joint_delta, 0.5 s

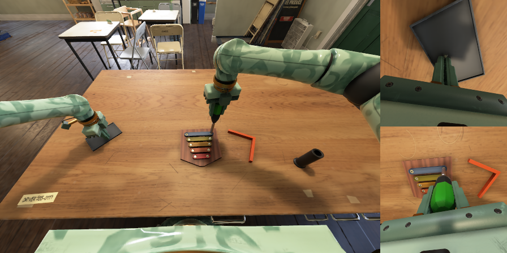R joints 102 29 -94 96 123 -104 90, 512 -111 177, 1 1 -100, 17 -98 -1, 34. L joints 99 56 -122 83 112 -68 -37, 508 407 15, 0 0 -100, 99 16 0, 3. Torso joints 277. Base. Camera 165 -1 544, 60 -1 -80, -1 -100 0

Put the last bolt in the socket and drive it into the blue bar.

R498500500498498501498466 L530516505523515462516498
